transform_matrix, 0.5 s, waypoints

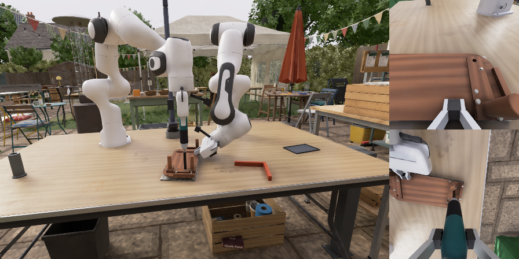R 570 21 226, 0 1 -100, 100 -7 0, 31. L 395 94 34, -21 -83 -52, -97 24 -1, 0. Camera 1301 -38 380, -96 13 -25, 14 99 -3
right matrix: 0.068 0.998 0.001 0.570 0.998 -0.068 0.006 0.021 0.006 0.000 -1.000 0.226; gripper: 0.031
left matrix: -0.132 -0.970 -0.206 0.395 -0.507 0.244 -0.827 0.094 0.852 -0.005 -0.524 0.034; gripper: 0.000

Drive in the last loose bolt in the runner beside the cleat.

right matrix: 0.068 0.998 0.001 0.572 0.998 -0.068 0.007 0.023 0.007 0.000 -1.000 0.227; gripper: 0.022
left matrix: -0.129 -0.970 -0.206 0.393 -0.513 0.244 -0.823 0.094 0.848 -0.001 -0.530 0.029
